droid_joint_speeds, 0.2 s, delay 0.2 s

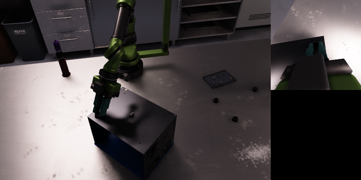R joints -19 18 -35 102 -21 44 29, 467 -144 960, 35 -36 -87, -71 -70 0, 20. Camera 1039 -63 1587, -72 7 -69, 13 99 -4

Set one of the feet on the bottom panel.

[0.00, 0.00, 0.00, 0.00, 0.00, 0.00, 0.00, 0.66]
